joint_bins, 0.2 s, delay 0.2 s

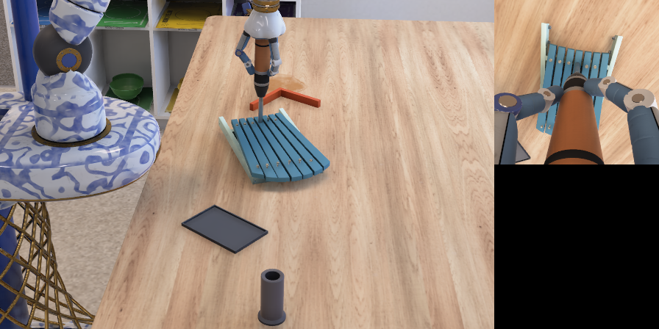R joints -28 27 8 101 0 51 34, 432 277 189, -4 6 -100, 100 2 -3, 30, tips 0 -24 145, 25 3 146, -9 17 142. Torso joints 529. Base. Camera 531 -1468 903, -7 87 -48, 100 8 0

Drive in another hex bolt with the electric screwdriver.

128 128 128 128 128 128 128 26 128 128 128 128 128 128 127 127 129 128 128 128 128
